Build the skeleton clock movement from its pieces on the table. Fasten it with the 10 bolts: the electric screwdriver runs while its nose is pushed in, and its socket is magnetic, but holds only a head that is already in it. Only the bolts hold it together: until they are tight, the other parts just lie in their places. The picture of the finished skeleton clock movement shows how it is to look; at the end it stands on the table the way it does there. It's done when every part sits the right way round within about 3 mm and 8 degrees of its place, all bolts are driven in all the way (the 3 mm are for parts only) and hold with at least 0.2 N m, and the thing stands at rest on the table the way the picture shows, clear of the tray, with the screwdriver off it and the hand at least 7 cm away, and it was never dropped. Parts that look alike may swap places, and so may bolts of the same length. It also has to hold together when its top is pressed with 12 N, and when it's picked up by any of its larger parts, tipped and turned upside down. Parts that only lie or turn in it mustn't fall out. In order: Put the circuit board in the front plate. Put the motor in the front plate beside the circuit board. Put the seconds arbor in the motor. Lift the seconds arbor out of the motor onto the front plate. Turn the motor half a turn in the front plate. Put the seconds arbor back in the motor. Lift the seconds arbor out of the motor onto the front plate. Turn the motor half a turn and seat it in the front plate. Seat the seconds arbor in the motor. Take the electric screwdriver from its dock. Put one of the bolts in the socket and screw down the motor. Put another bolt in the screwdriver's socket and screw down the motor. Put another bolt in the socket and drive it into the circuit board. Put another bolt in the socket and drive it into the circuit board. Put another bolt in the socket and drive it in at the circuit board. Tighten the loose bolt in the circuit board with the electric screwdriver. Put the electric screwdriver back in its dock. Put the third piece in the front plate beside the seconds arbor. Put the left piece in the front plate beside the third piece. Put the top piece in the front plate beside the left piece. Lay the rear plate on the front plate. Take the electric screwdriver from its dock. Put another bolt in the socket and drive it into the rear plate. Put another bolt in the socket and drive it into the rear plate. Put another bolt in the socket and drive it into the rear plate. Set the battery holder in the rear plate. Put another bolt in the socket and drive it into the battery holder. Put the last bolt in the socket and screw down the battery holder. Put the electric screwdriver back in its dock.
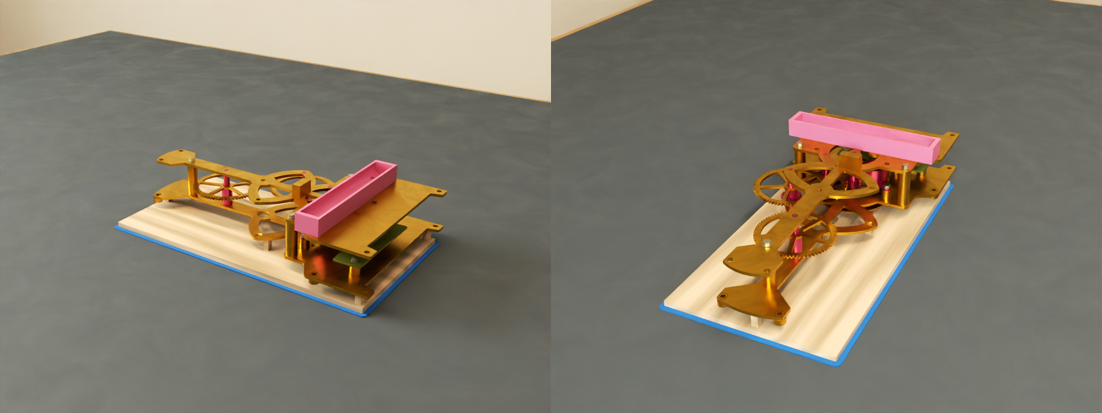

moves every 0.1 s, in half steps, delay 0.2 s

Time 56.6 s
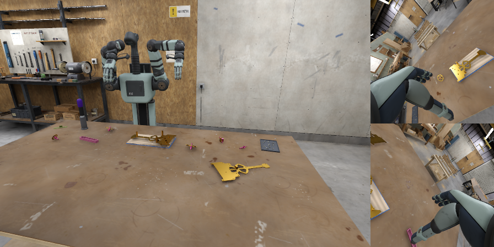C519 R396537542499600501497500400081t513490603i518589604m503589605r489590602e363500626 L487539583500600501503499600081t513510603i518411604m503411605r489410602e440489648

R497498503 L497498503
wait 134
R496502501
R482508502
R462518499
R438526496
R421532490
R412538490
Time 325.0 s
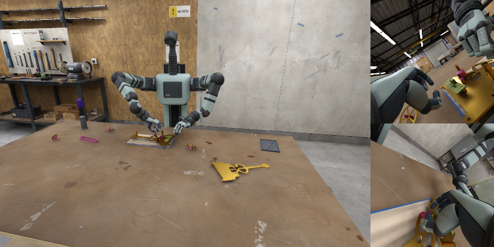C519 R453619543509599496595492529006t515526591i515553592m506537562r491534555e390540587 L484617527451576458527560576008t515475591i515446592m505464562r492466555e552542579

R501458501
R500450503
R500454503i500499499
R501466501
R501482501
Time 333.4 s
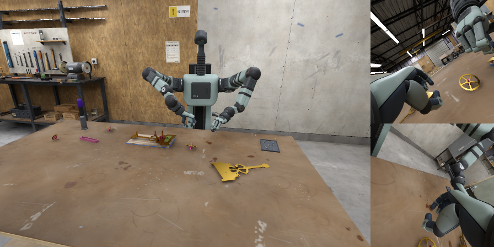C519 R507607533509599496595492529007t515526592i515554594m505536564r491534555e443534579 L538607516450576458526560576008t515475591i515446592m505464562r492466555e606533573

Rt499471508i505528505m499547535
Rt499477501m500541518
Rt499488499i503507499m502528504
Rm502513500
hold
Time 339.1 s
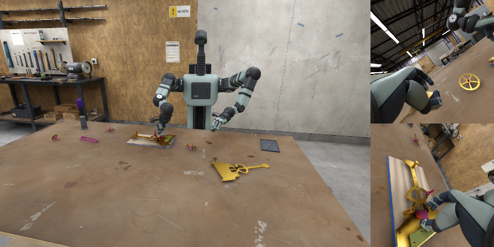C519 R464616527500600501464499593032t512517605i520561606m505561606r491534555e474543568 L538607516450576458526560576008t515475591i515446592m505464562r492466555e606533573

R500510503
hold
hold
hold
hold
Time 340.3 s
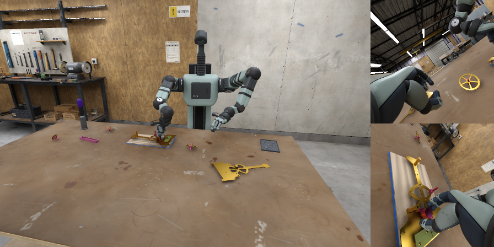C519 R464619526500600500464499593032t512517605i520561606m505561606r491534555e474545567 L538607516450576458526560576008t515475591i515446592m505464562r492466555e606533573

Rt500506500i500494500m500495500
Rt500509500i500491500m500492500
Rt500511500m500490500
Rt500505500i500493500m500499500
Rt501504498i500497499m500498498
Rt501510496i499495498m500495497r500500498
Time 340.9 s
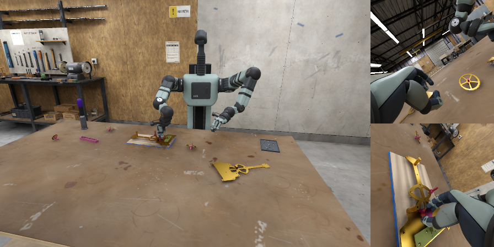C519 R464619526500600500464499593018t512524606i520554606m505555606r491534555e474545567 L538607516450576458526560576008t515475591i515446592m505464562r492466555e606533573

Rt502515495i499493497m500492497
Rr500500497
hold
Rr500500498
Ri498493498r500500498
Rr500500498
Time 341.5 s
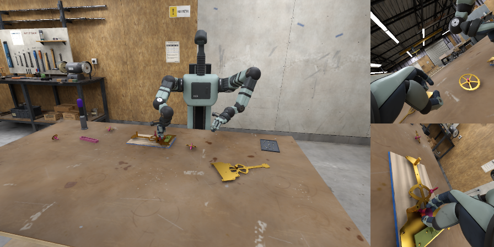C519 R464619526500600501464499593017t513525604i521553605m506555605r491534552e474545567 L538607516450576458526560576008t515475591i515446592m505464562r492466555e606533573

Rr500500498
R500492503r500501498
R500482503r500501498
R501468504r500501498
R501454504m499493497
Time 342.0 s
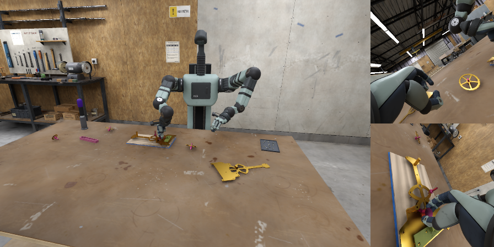C519 R464617526500600500464499593017t513525604i520553605m506554605r491535549e474544568 L538607516450576458526559576008t515475591i515446592m505464562r492466555e606533573

R503452503r500501499
R501464504
R499478504
hold
Rt501514496
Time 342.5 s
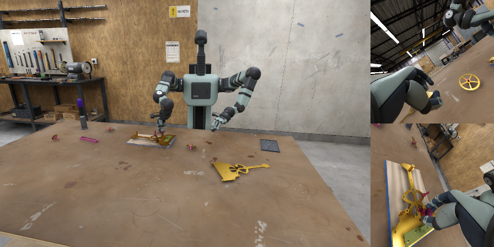C519 R464608526500600500464500593017t513525604i520553605m505554605r491536547e474537569 L538607516450576458526560576008t515475591i515446592m505464562r492466555e606533573

hold
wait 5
Rt500514496
hold
hold
hold
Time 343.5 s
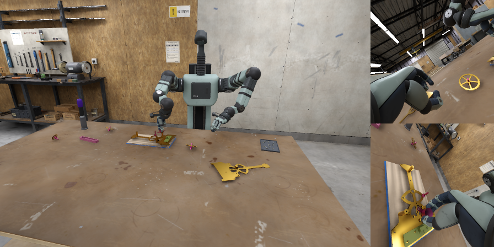C519 R464608526500600500464499593017t512525604i520553605m505554605r491536547e473537569 L538607516450576458526560576008t515475591i515446592m505464562r492466555e606533573

hold
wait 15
Rm500494498
hold
hold
hold
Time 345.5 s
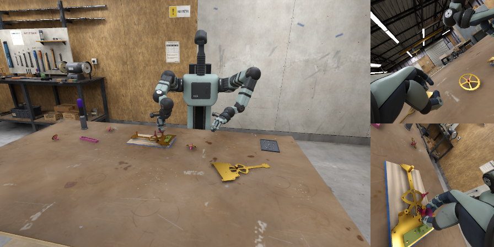C519 R464608526500600500464499593017t512525604i520553605m505555605r491536547e473537569 L538607516450576458526560576008t515475591i515446592m505464562r492466555e606533573

Rt502514496
hold
hold
hold
hold
hold
